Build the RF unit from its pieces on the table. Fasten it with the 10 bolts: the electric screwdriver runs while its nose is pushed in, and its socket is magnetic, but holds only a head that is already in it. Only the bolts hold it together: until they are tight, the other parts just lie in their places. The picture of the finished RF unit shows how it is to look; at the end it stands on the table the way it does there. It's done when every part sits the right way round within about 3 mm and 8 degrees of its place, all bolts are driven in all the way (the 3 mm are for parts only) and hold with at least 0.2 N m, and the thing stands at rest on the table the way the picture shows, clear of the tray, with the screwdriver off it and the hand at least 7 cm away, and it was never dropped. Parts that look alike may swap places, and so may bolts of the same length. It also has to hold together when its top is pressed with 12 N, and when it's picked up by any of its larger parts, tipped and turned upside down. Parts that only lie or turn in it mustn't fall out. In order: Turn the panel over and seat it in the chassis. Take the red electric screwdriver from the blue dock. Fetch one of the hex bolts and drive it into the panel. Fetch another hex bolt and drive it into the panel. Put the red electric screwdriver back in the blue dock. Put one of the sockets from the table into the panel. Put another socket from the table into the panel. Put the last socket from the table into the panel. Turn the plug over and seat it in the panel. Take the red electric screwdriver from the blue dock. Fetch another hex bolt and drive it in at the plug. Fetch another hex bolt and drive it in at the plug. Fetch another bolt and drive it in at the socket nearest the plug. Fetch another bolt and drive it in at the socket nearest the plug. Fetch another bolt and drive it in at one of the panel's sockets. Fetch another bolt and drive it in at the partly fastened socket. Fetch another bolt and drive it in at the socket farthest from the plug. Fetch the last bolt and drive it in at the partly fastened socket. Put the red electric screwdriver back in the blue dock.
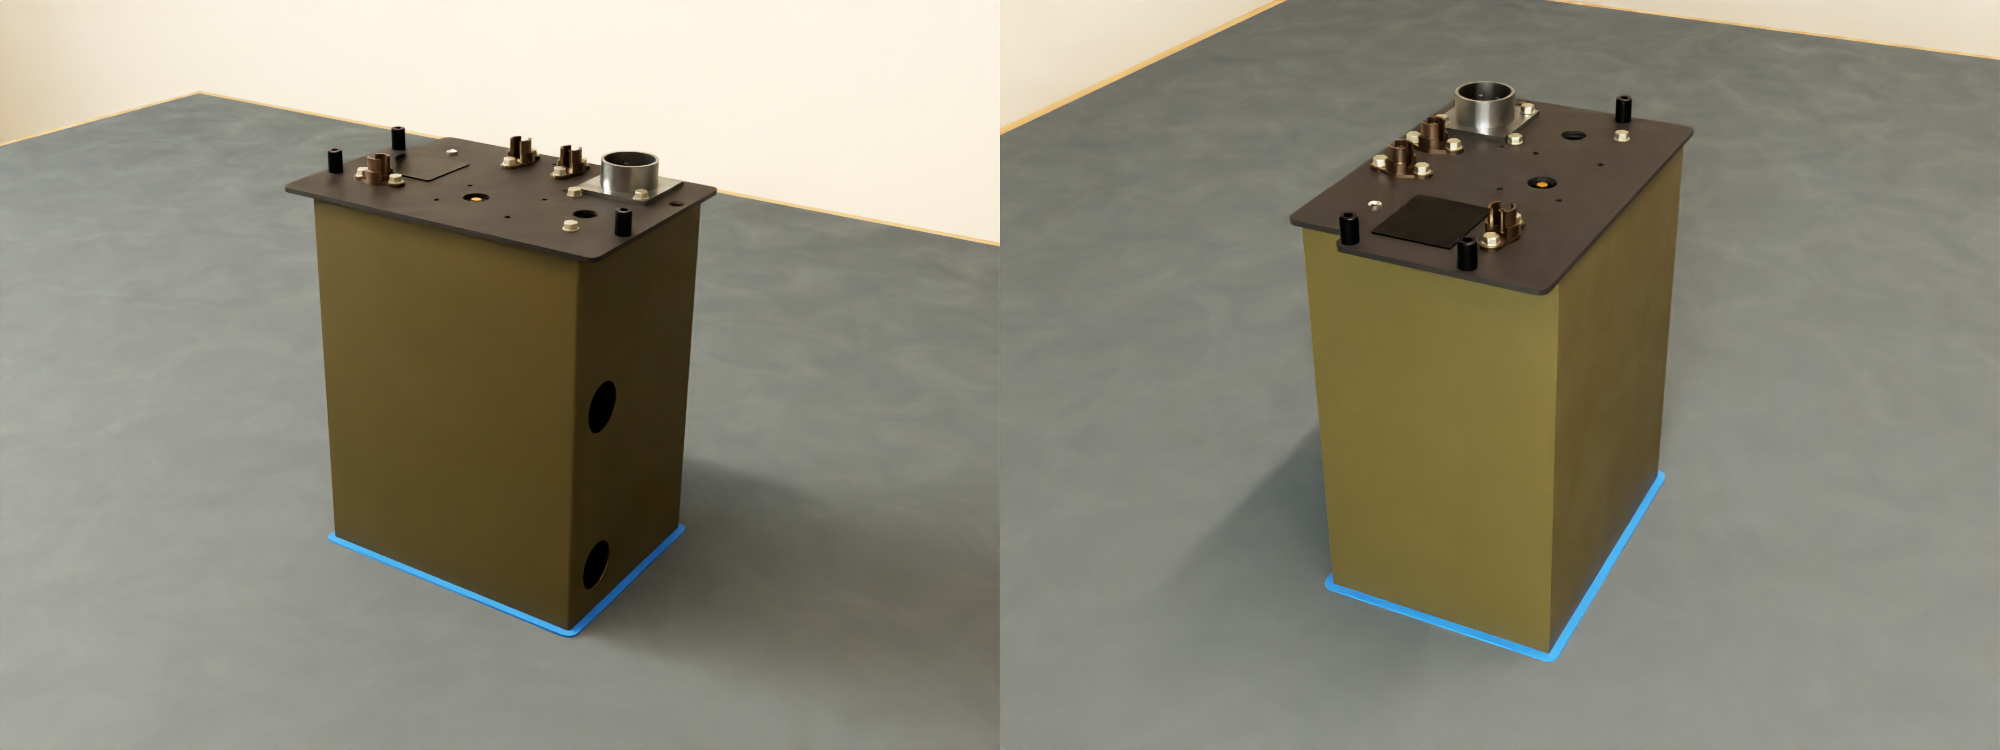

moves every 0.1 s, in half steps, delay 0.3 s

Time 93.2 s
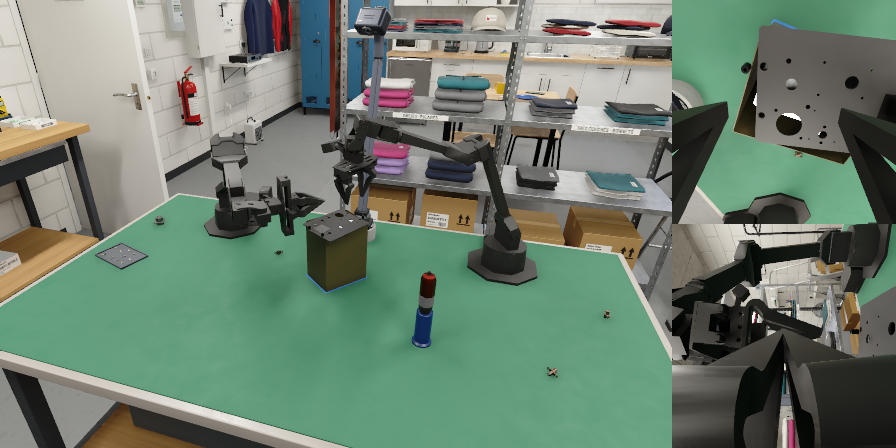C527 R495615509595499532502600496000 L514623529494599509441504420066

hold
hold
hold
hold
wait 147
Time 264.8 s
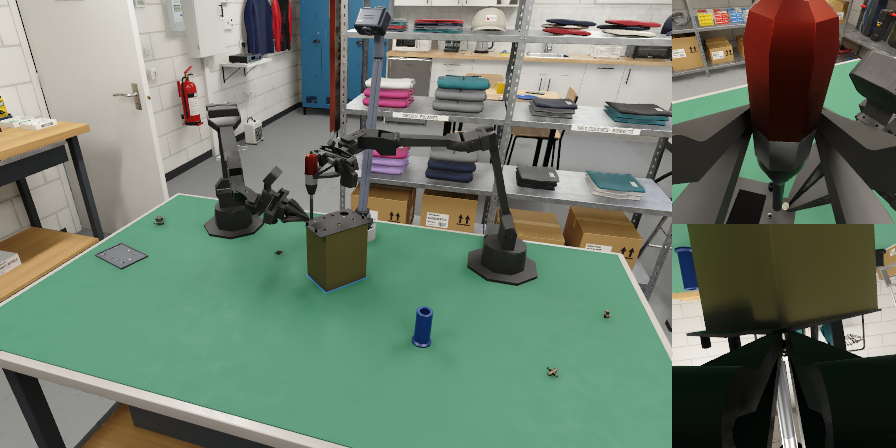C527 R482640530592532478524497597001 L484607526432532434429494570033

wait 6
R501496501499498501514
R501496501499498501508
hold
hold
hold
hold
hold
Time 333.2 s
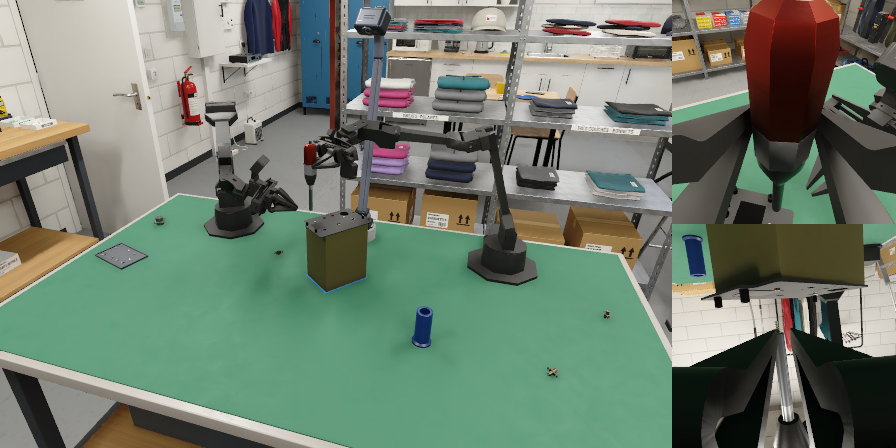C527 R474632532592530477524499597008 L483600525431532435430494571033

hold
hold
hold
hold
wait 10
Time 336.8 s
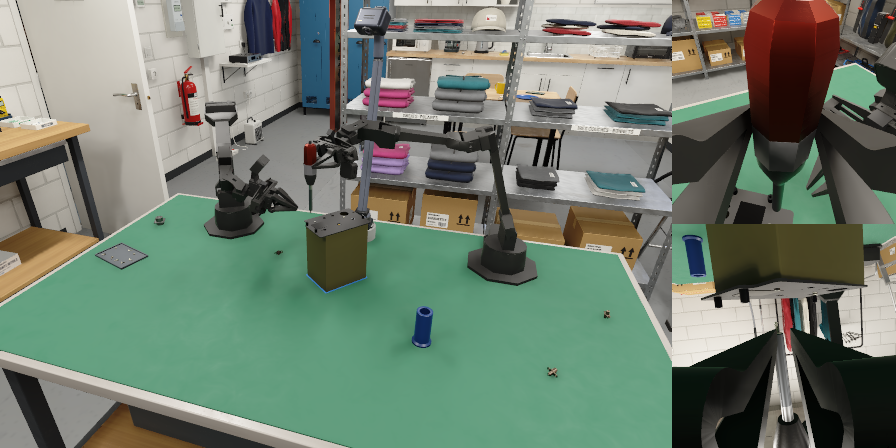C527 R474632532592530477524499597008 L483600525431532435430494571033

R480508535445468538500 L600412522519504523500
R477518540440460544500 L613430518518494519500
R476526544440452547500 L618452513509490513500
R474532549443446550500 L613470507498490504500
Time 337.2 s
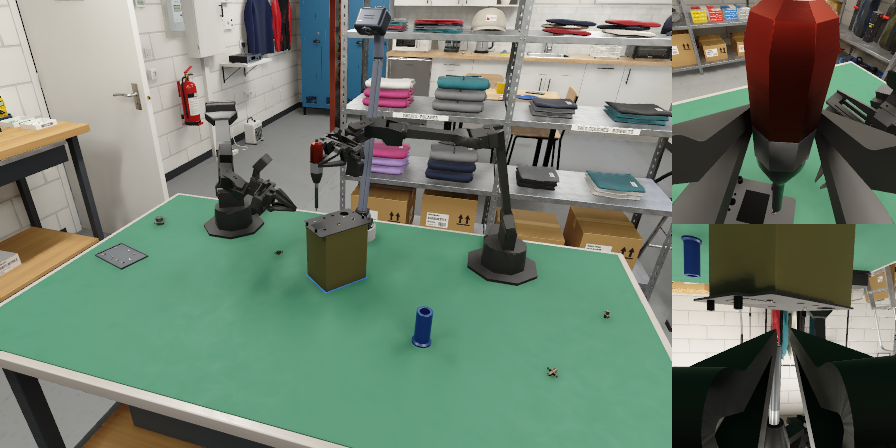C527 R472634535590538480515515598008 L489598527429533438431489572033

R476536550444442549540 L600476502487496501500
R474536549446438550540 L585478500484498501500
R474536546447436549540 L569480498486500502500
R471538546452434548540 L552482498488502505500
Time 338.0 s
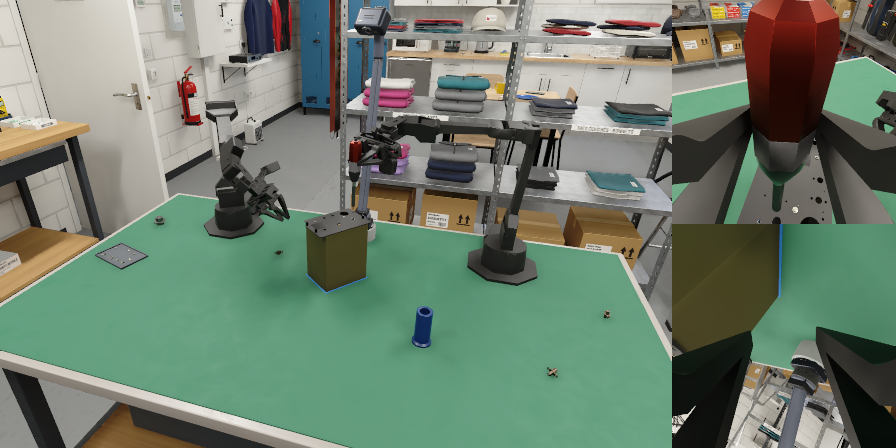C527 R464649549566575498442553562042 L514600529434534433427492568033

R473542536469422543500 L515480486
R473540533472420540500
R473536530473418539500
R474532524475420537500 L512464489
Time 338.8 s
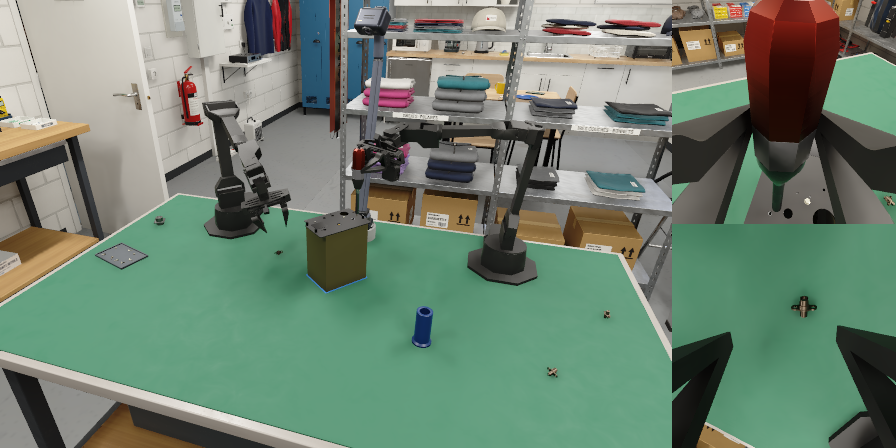C527 R455663560522597506406523476061 L516604528434534433427493568033

R494508505485452516500
R496506504490462512500
R497502503491470508500
R500500500494482505500
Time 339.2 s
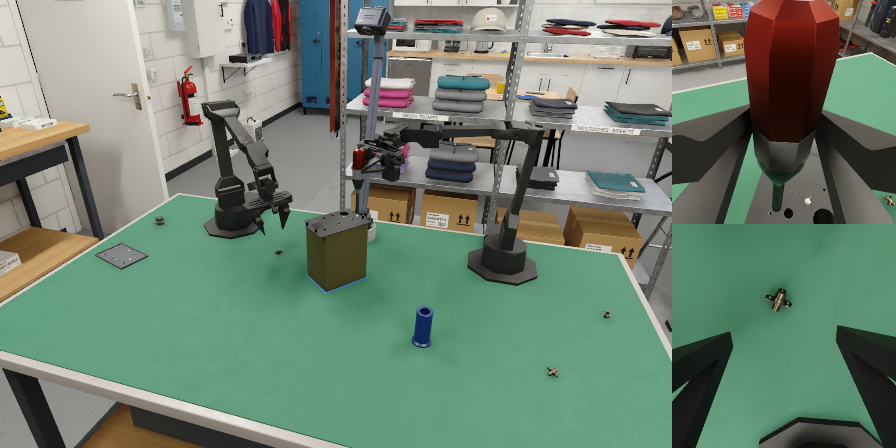C527 R452666562507600502418507443061 L516604528434534433427493568033

hold
hold
hold
hold
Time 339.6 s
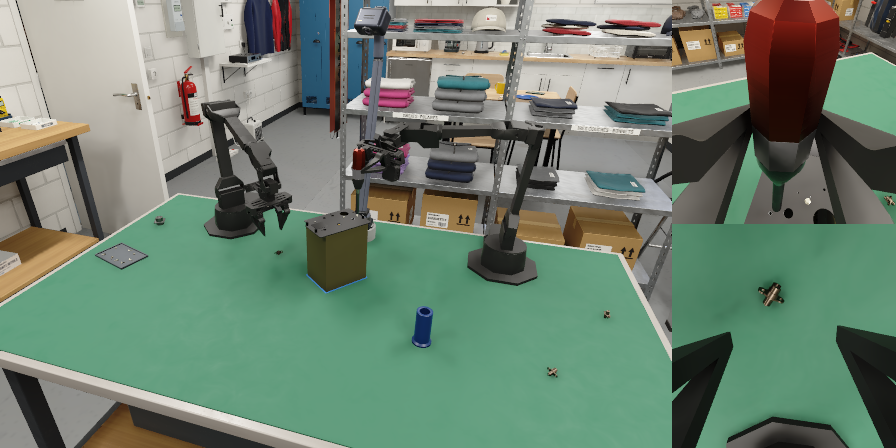C527 R451667562502600499427500432061 L516604528434534433427493568033

hold
hold
hold
hold
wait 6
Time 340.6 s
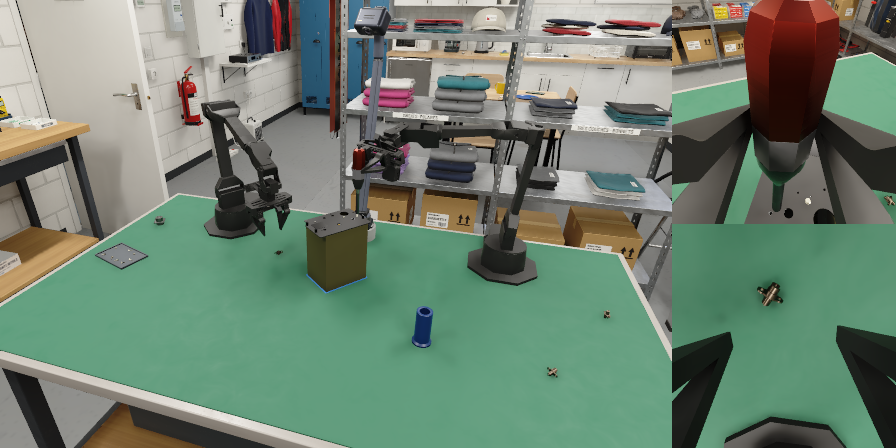C527 R451667562501600498427500431061 L516604528434534433427493568033

hold
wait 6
R504496499 L512464489
L513468488
L513472485
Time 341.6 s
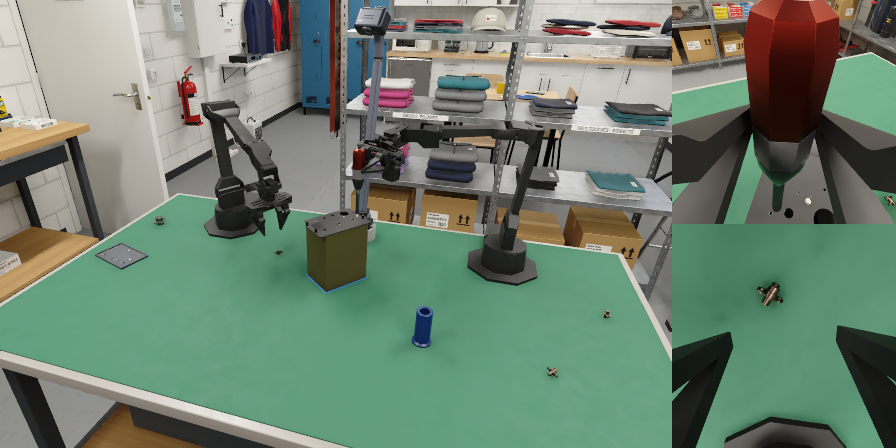C527 R451667562501600498427500431061 L516604528434534433427493568033

L515474484
L513472485
L513470488
L510470490
L512470492
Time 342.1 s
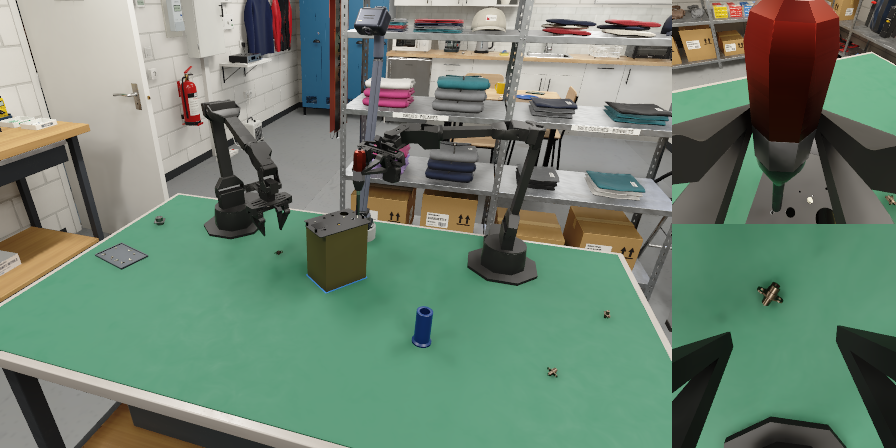C527 R451667562501600498427500431061 L516605527434534433427493568033

L512472492
L512472492
L510468493
L509464495
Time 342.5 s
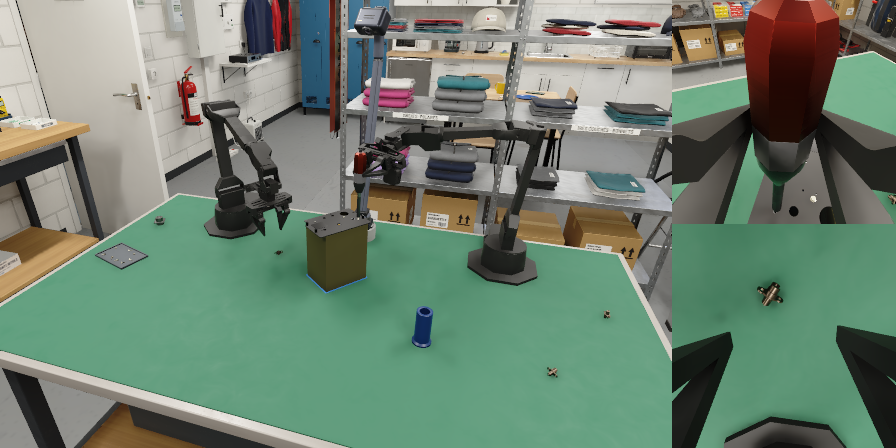C527 R451667562501600498427500431061 L517607526434534433427493568033

L507458493
L507458490
L507464493
L509472497
L510476496
L509480495
hold
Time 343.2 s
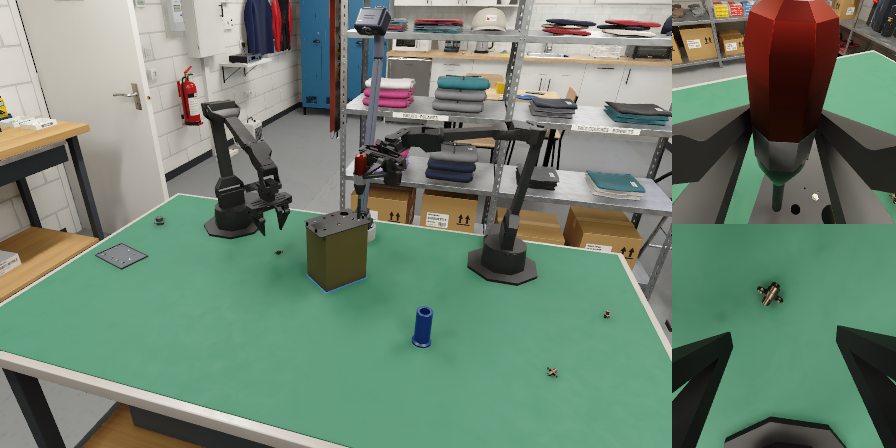C527 R451667562501600498427500431061 L517608526434534432427493568033

L507474496
hold
hold
hold
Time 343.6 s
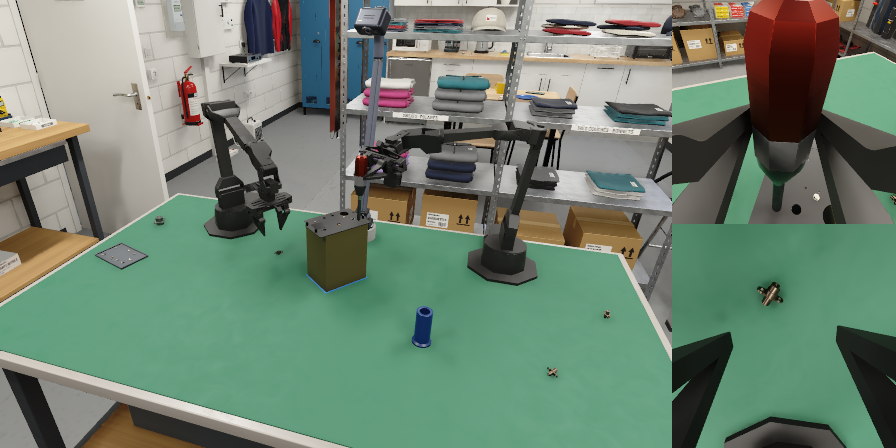C527 R451667562501600498427500431061 L517608526434533432427493568033

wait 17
L509480497
L510490502
L513500505
L511512506
L508514506
L505508506
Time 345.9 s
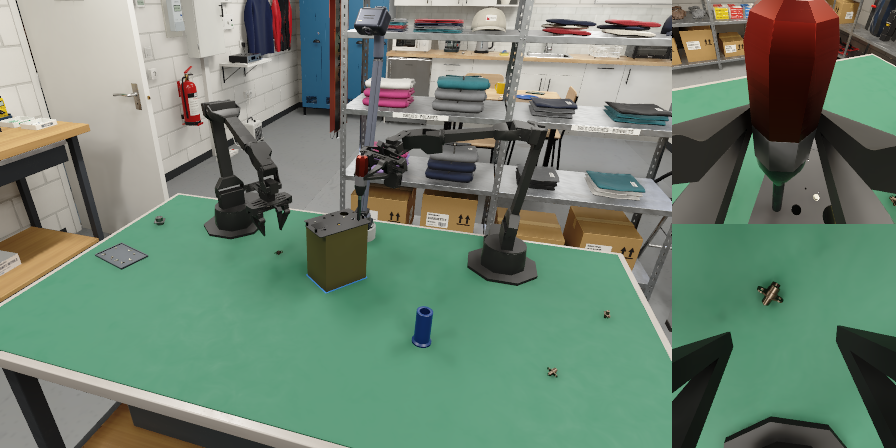C527 R451667562501600498427500431061 L518608526434532432427492568033

L504508502
L507510496
hold
L506510497
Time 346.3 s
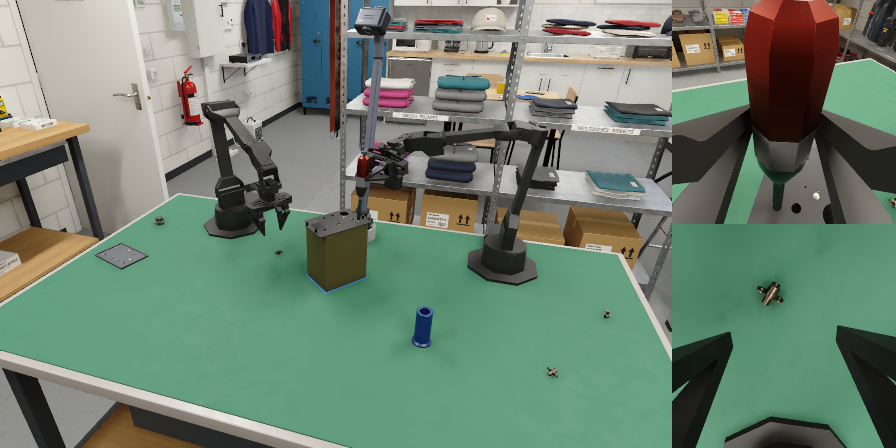C527 R451667562501600498427500431061 L518609526433529432427491568033

L506512500
L504516504
hold
L504514504
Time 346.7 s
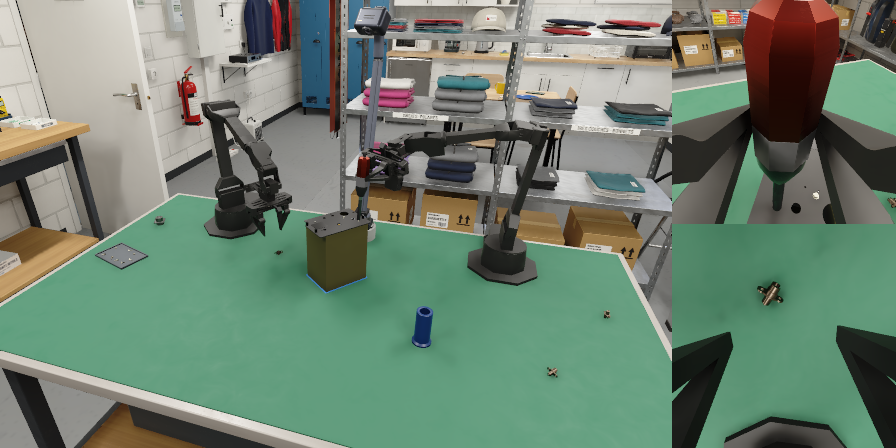C527 R451667562501600498427500431061 L518609526432529432428490568033

L501510501
L501508499
hold
L503512500
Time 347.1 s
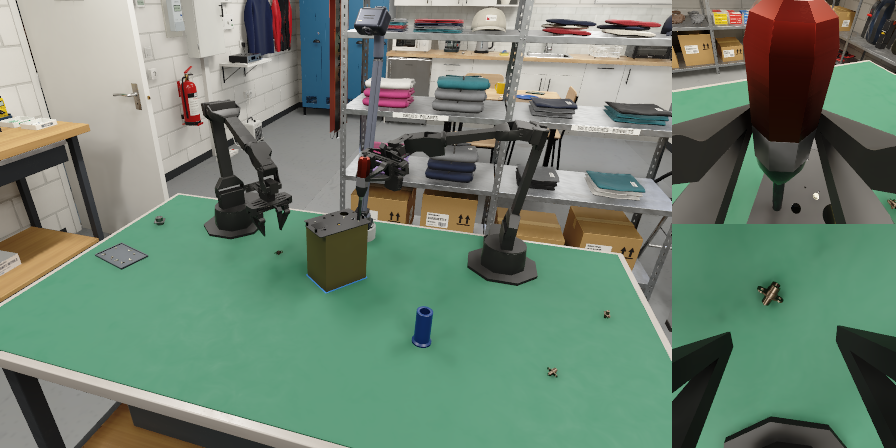C527 R451667562501600498427500431061 L519609526433529432427490568033

hold
hold
hold
L501510499
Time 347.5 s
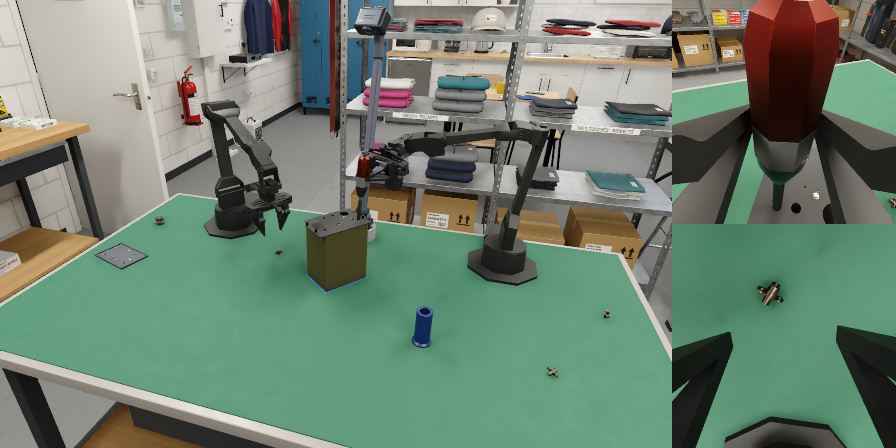C527 R451667562501600498427500431061 L519609526432529432427490568033

L501508499
hold
hold
hold
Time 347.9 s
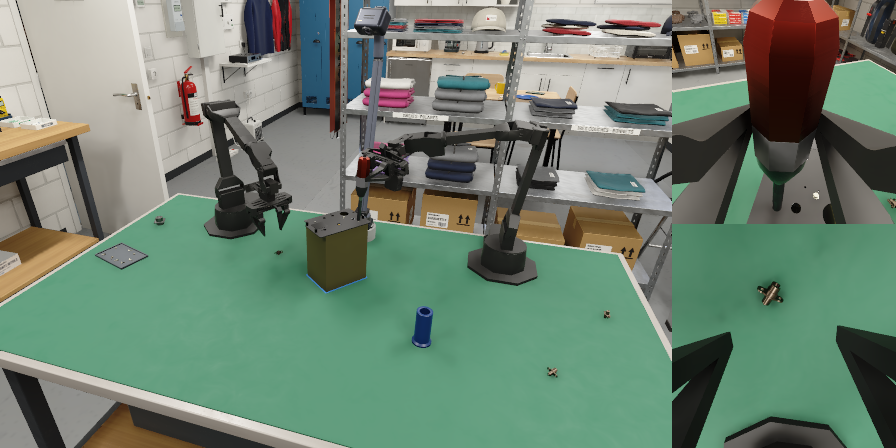C527 R451667562501600498427500431061 L519609526432529432427490568033

L499500499
L496488496
L493478493
L492470491
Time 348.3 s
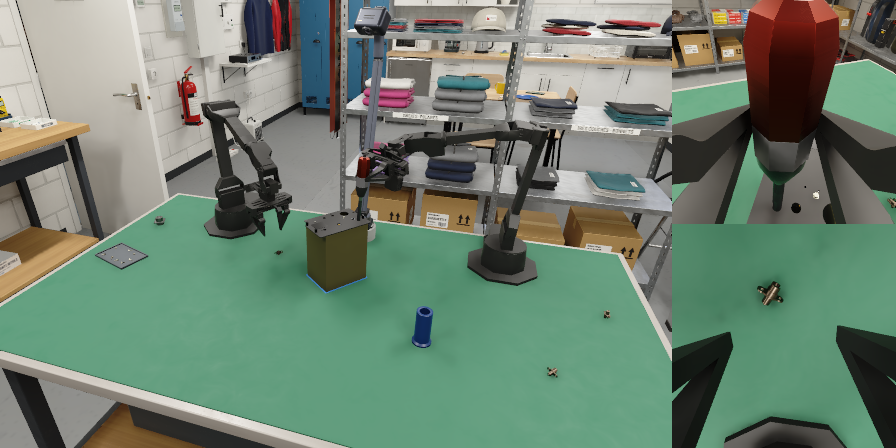C527 R451667562501600498427500431061 L519609526432529432427490568033

L493468493
L496468493
hold
hold
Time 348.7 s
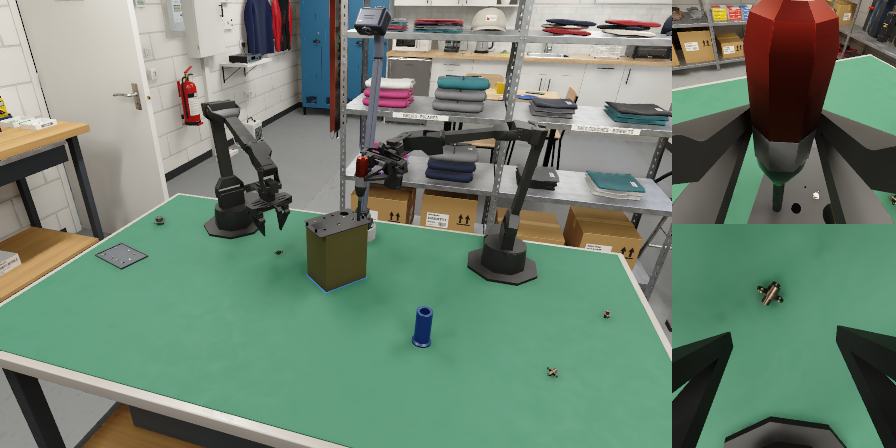C527 R451667562501600499427500431061 L518609526433532433427492568033

hold
hold
hold
hold
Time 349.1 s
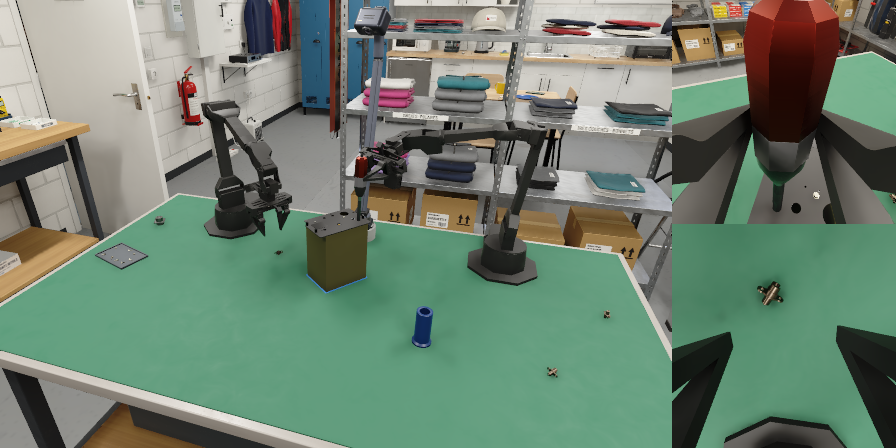C527 R451667562501600499427500431061 L517609526434533433427492568033

hold
hold
hold
hold
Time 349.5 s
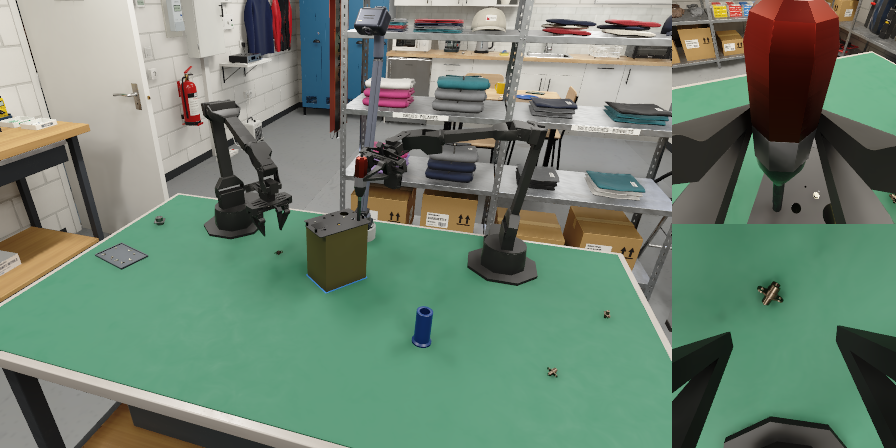C527 R451667562501600499427500431061 L517609526434533433427492568033

hold
hold
hold
hold
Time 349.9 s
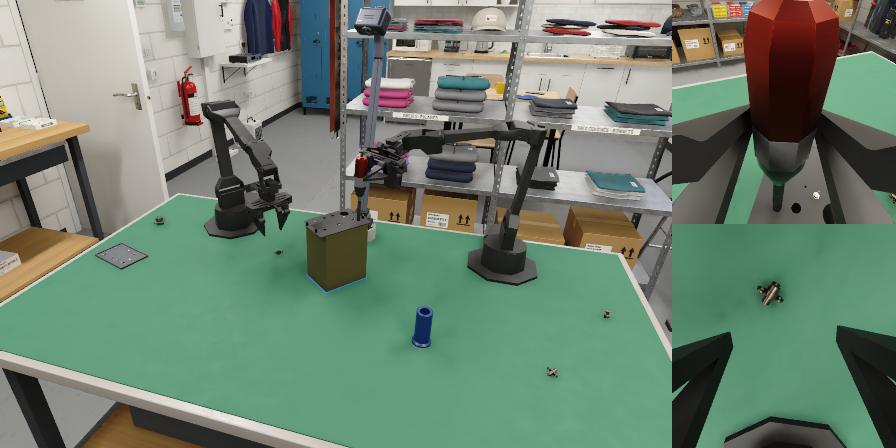C527 R451667562501600499427500431061 L517609526434533433427492568033

hold
hold
hold
hold
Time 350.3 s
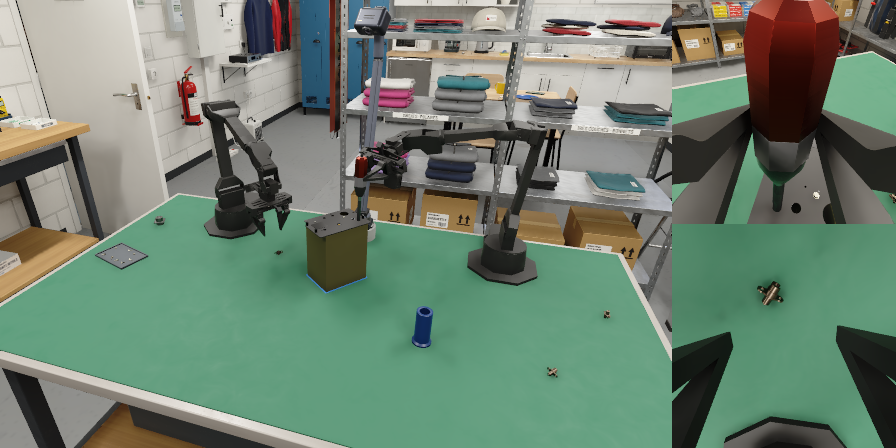C527 R451667562501600499427500431061 L517609526434533433427492568033

hold
hold
L502470496
L506480500
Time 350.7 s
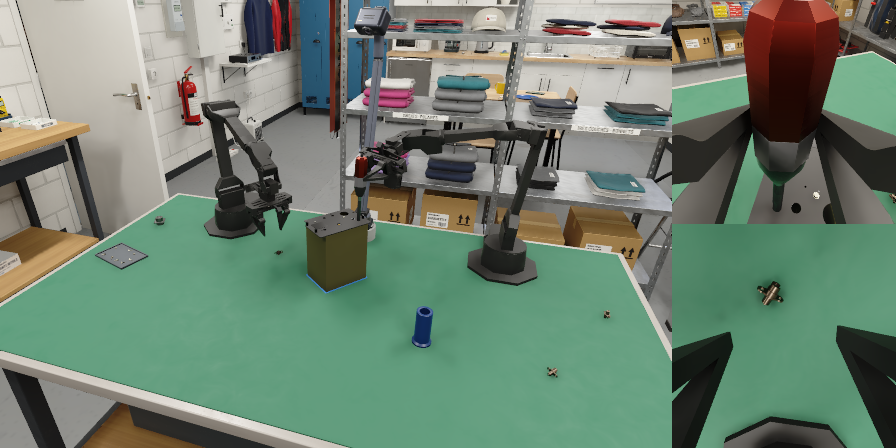C527 R451667562501600499427500431061 L517609526434533433427492568033

L510494505
L512506508
L514516509
L510512507
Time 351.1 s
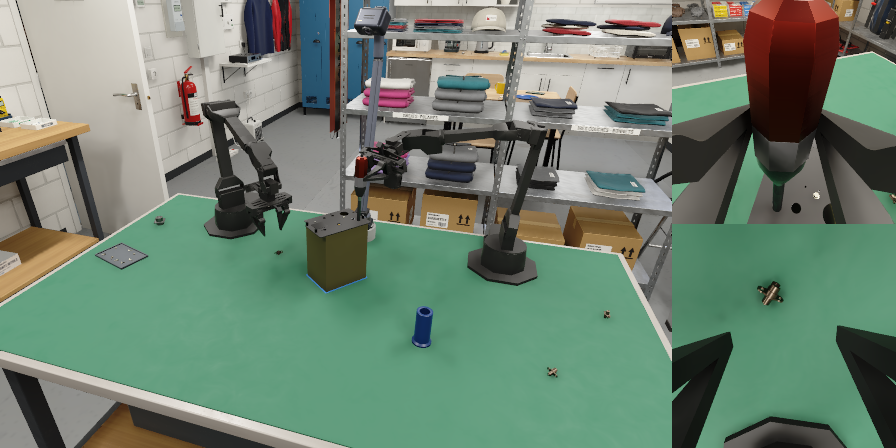C527 R451667562501600499427500431061 L517609526434533432427492568033

L505508506
hold
hold
hold
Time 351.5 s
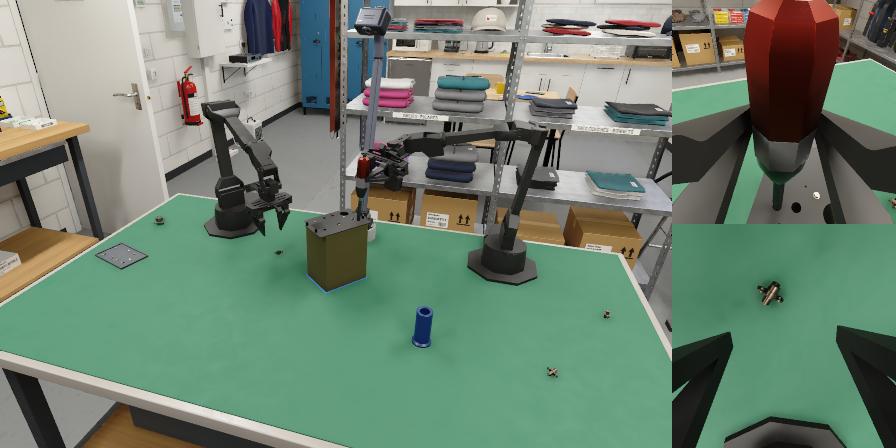C527 R451667563501600499427500431061 L518610526433529432427490568033

hold
hold
hold
hold
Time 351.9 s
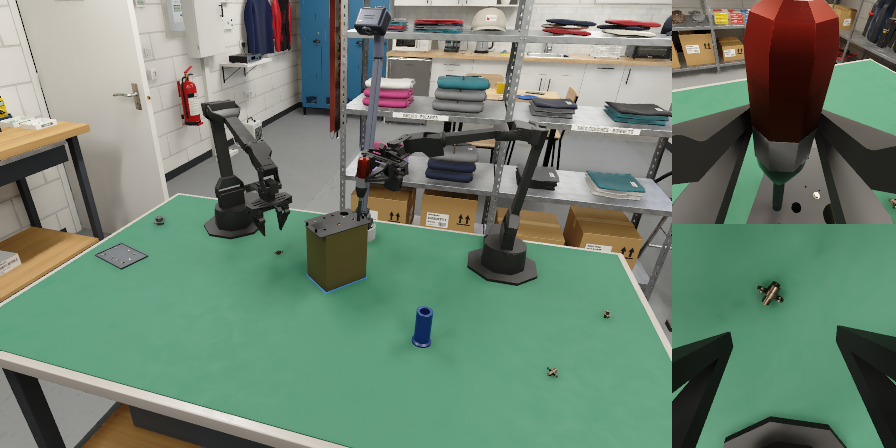C527 R451667563501600499427500431061 L518610526433529432427491568033

hold
hold
hold
hold
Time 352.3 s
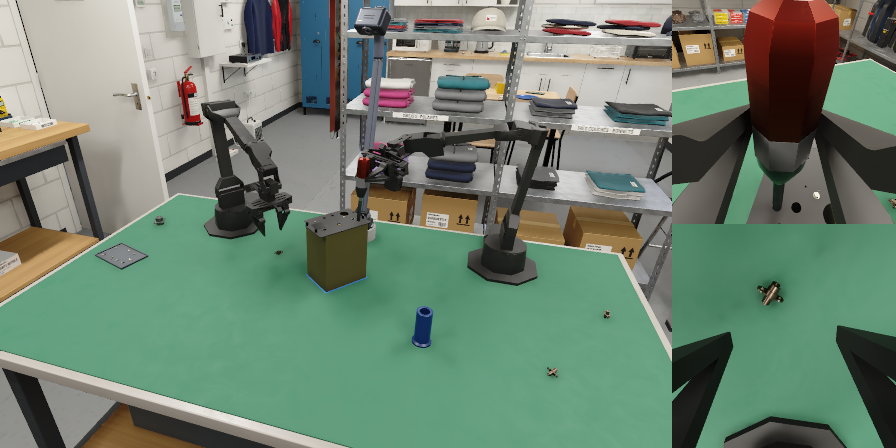C527 R451667563501600499427500431061 L518610526433529432427491568033

hold
hold
L503506506
hold
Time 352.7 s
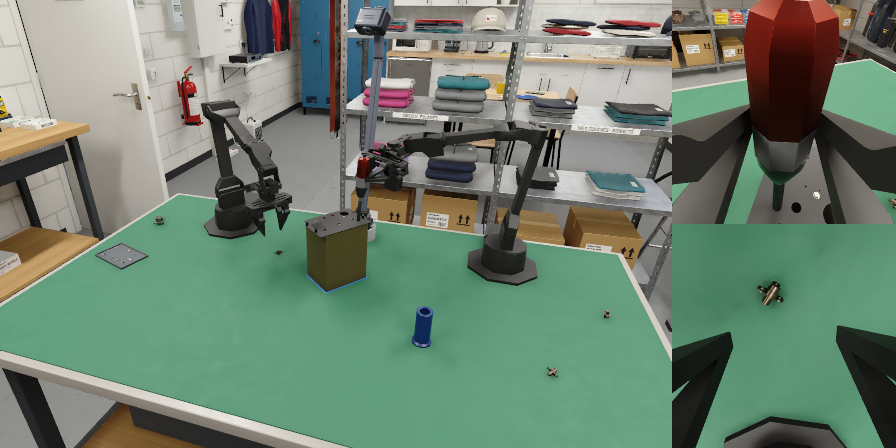C527 R451667563501600499427500431061 L518610526433529432427491568033

hold
hold
hold
hold
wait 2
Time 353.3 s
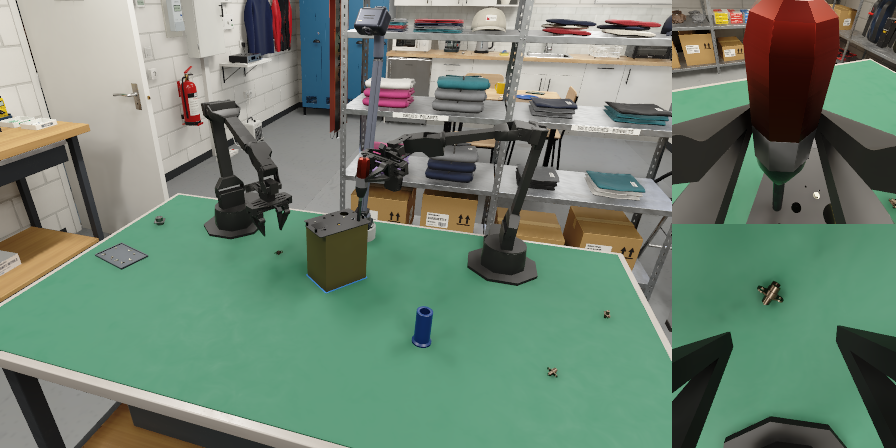C527 R451667563501600499427500431061 L518610526433529432427491568033

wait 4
L501504504
L499494499
L495482494
L493474493
L493470493
L496468493
L497468494
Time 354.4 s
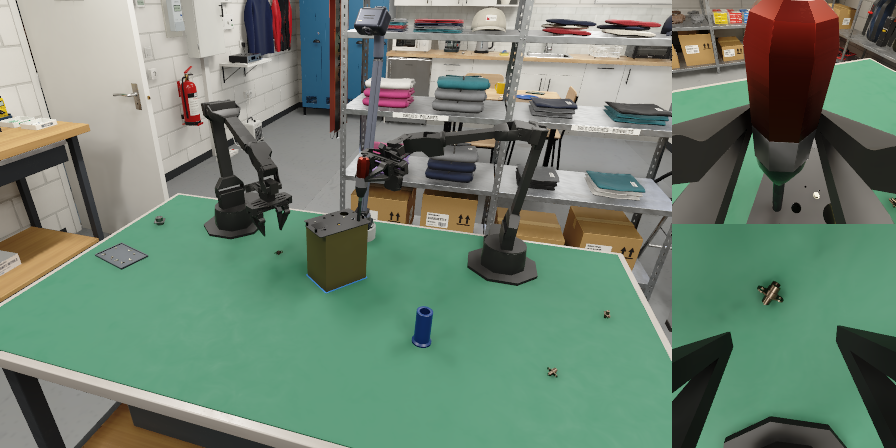C527 R451667563501600499427500431061 L518609527433530432427491568033

hold
hold
hold
hold
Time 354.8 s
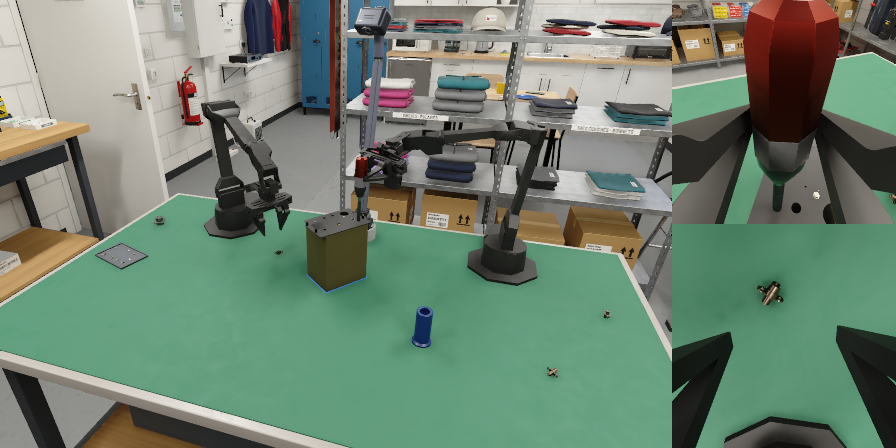C527 R451667563501600499427500431061 L517609526434533433427492568033

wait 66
L500462497497500506500
L496446501496500504500
L499434493496498501500
L507428463494490503500
L520444430494480503500
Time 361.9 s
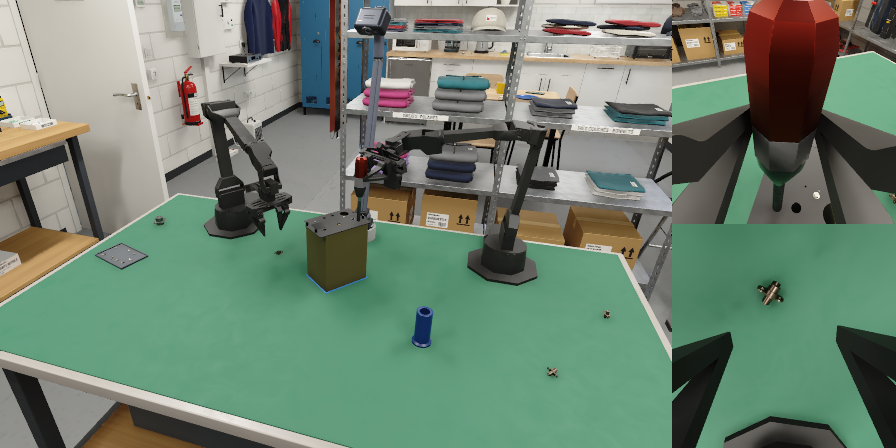C527 R451667563501600499428500431061 L517609526434533433427492568033

L532466394494470503500
L544484371493462501500
L550492369494460500500
L556500372494462500500
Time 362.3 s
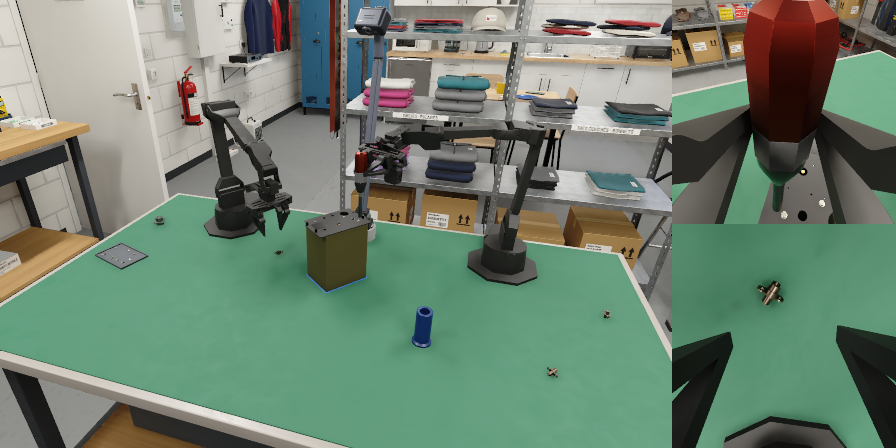C527 R451667563501600499428500431061 L517605524437534430425496566033

L560504376494462500500
L564504381493462501500
L568506382494460503500
L569506384496460504500
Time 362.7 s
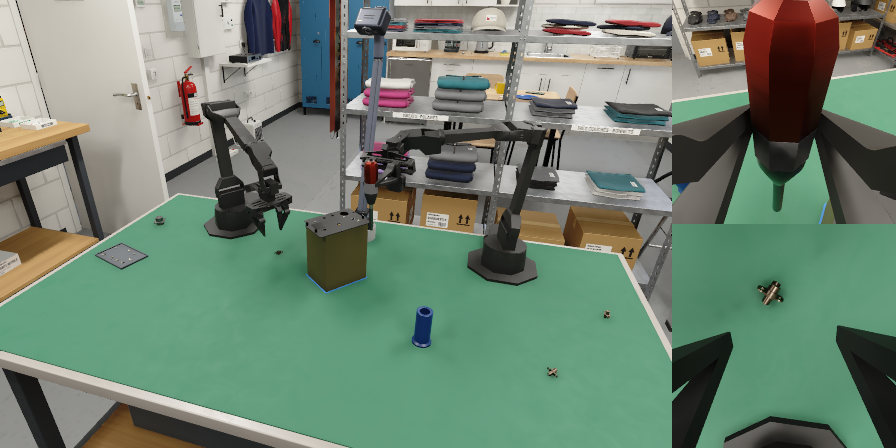C527 R451667563501600499428500431061 L524606504453534418413499549033

L569508384497462508500
L569510384497462511500
L569514387497464511500
L569514392495464510500
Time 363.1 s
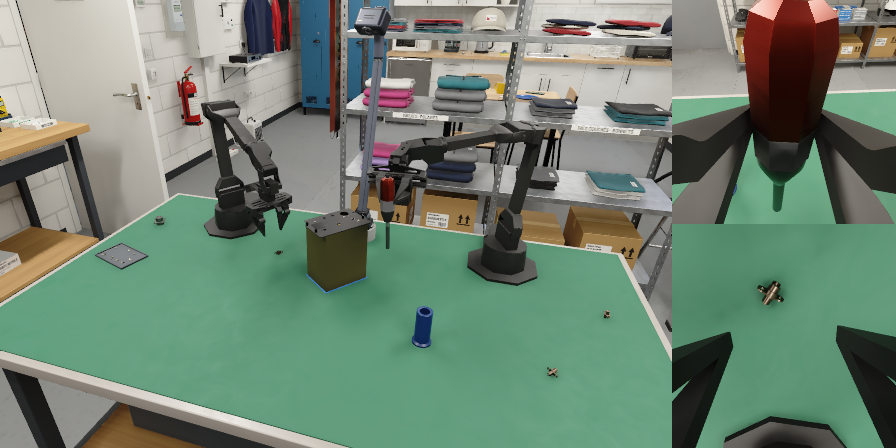C527 R451667563501600499428500431061 L534610487471534410405500530033

L567514402495468507500
L564514410494472505500
L558518424494476503500
L546520441493480501500
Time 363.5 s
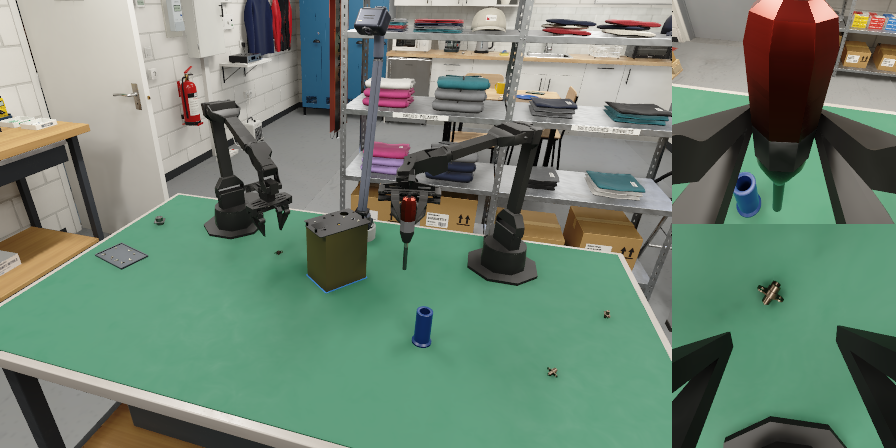C527 R451667563501600499428500431061 L544615469489534407401495510033

L531524460
L516524479
L507520490
L503512494
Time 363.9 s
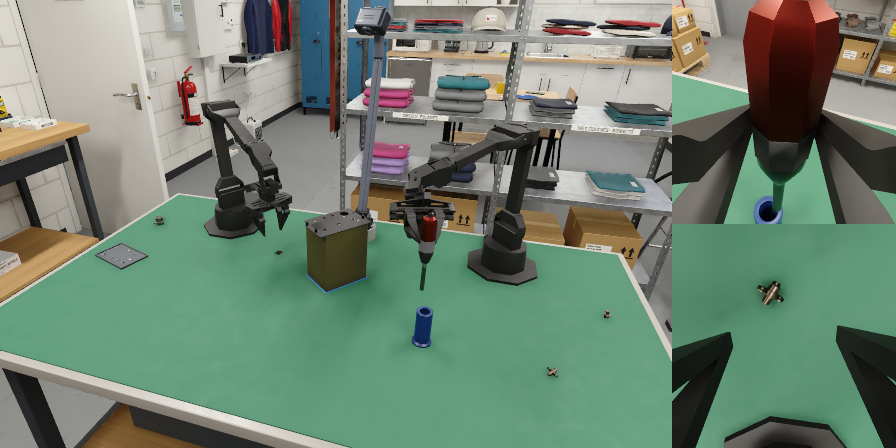C527 R451667563501600499428500431061 L553620457502533406400494495033

L502500496
hold
hold
hold
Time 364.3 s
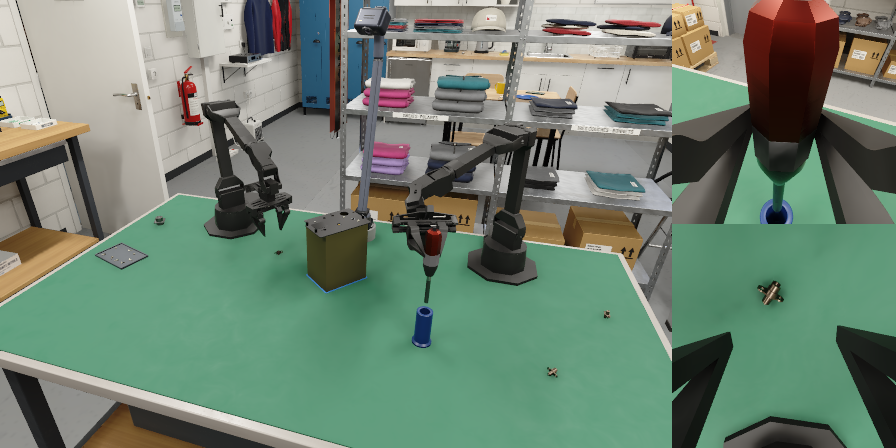C527 R451667563501600499428500431061 L555627455505533406400494493033

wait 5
L502482496
hold
hold
L502488496
L497504497
L496522498
L494540500
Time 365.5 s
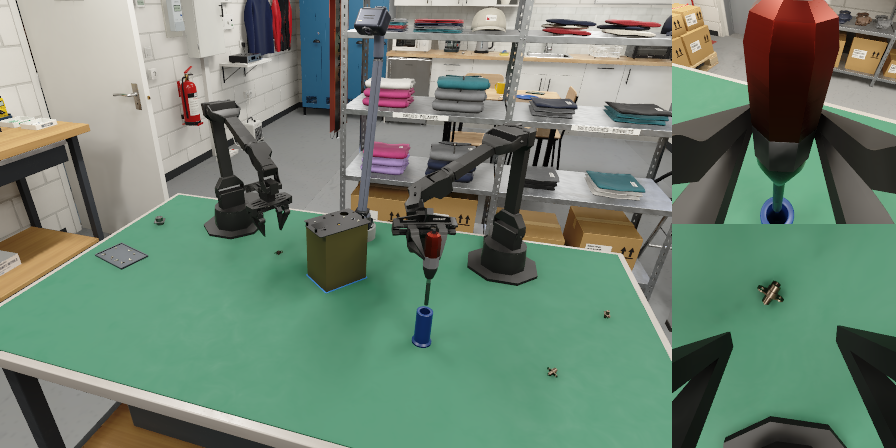C527 R451667563501600499428500431061 L555628455505533406400495493033

L494550500
L494556500494502503500
L496558498
L497556500
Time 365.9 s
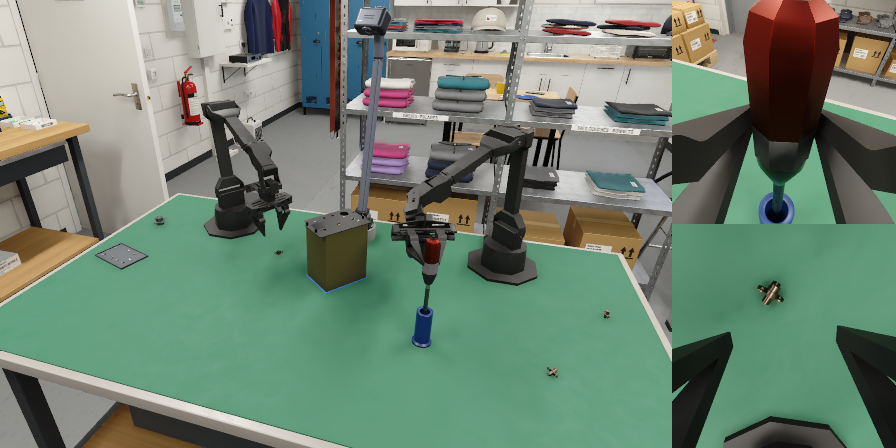C527 R451667563501600499428500431061 L555633455506533406400494492033

L497550500496502498500
L497542500
L496530498
L497516500
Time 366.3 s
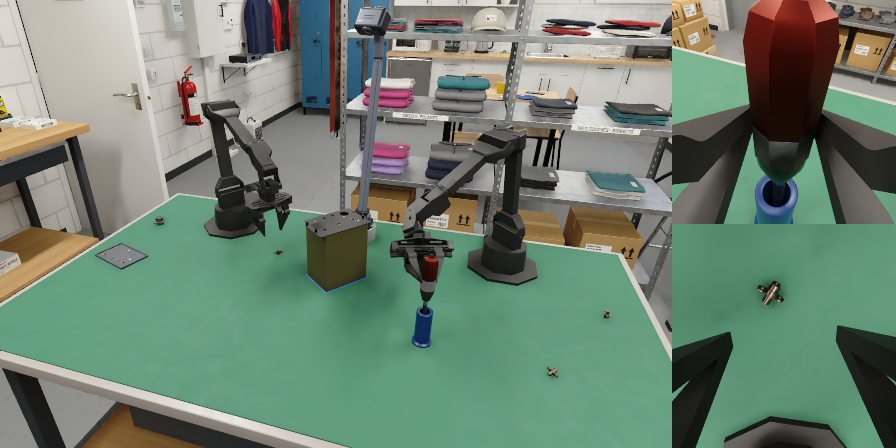C527 R451667563501600499428500431061 L555644455506532406401493492033

L496504498
L496494498
L496490498
hold
